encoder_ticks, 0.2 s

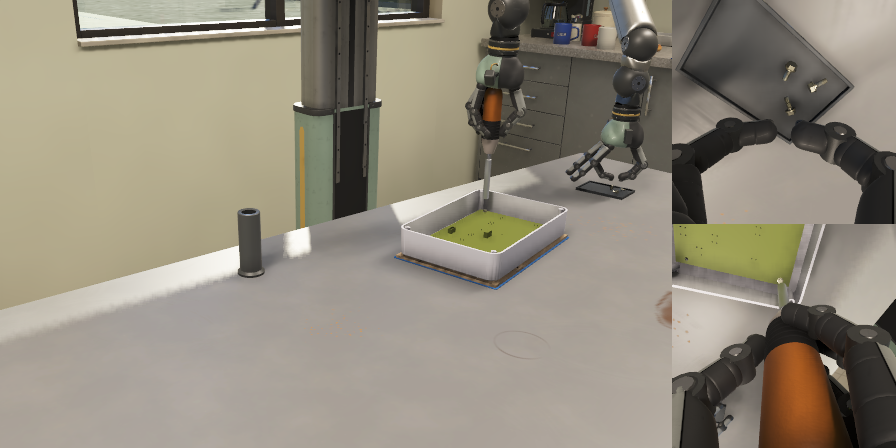R joints 94 9 -118 106 -62 -1 -25, 407 -13 203, -5 0 -100, -86 -50 4, 30, tips 0 -20 144, 23 8 147, 0 28 146, -23 6 147. L joints 73 50 -122 82 -44 -5 -12, 469 378 35, 0 0 -100, 72 70 0, 9, tips 0 14 129, 23 -103 129, 0 -12 131, -23 -101 131. Torso joints 884. Base. Camera 1288 -1117 514, -73 58 -35, 62 78 1
3116,2154,701,3255,1346,2036,1759,30,0,-20,144,23,8,147,0,28,146,-23,6,147,2878,2613,660,2985,1550,1986,1913,9,0,14,129,23,-103,129,0,-12,131,-23,-101,131,884,0,0,2048

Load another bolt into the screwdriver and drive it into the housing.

3157,2153,734,3279,1319,2075,1787,15,0,5,133,23,-5,141,0,7,139,-23,-4,142,2876,2611,660,2981,1552,1987,1912,9,0,14,129,23,-102,130,0,-12,131,-23,-104,128,885,0,0,2048
